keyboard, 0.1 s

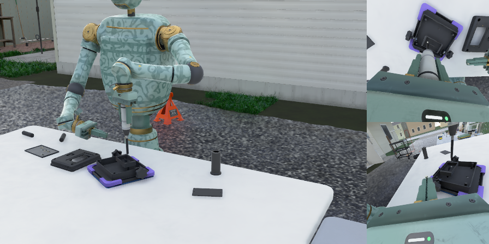R -363 622 1851, 92 19 -35, -35 0 -94, 2. L -240 500 1682, 0 100 0, -70 0 72, 34. Base. Camera 742, 0 29 96, 100 1 0

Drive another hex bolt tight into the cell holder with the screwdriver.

R> x2 L> a7 r15 w10 q1 x34
